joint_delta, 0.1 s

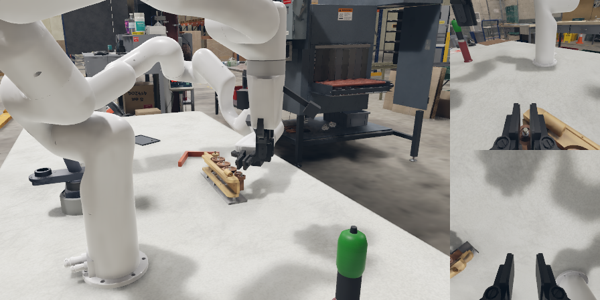R joints 39 -37 -36 145 -23 68 55, 379 -341 979, 1 0 -100, -60 -80 0, 26. L joints -2 62 38 85 42 80 -133, 437 -98 865, -70 -70 -15, -70 72 -5, 11. Camera 37 -1019 1201, 34 90 -29, 94 -35 -1

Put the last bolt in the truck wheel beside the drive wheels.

L500495500502501500507500
